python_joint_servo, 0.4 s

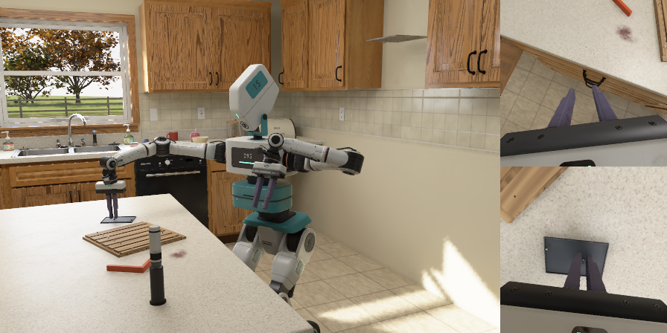R joints 105 52 -123 54 -73 83 -40, 526 -522 27, -7 -4 -100, 61 -79 -1, 11. L joints 103 69 -79 132 -93 93 62, 419 268 171, 42 0 -91, 0 -100 0, 40. Torso joints 230. Base. Camera 1758 1255 594, -78 -60 -16, -61 79 -1
right.servo_j([1.828, 0.909, -2.139, 0.938, -1.276, 1.444, -0.700])
right.gripper.move(0.011)
left.servo_j([1.795, 1.213, -1.374, 2.309, -1.629, 1.619, 1.084])
left.gripper.move(0.040)
torso.move(0.230)
base.move(0.000, 0.000, 0.000)

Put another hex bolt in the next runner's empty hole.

right.servo_j([1.799, 0.905, -2.136, 0.928, -1.274, 1.421, -0.712])
left.servo_j([1.795, 1.212, -1.374, 2.308, -1.629, 1.619, 1.084])
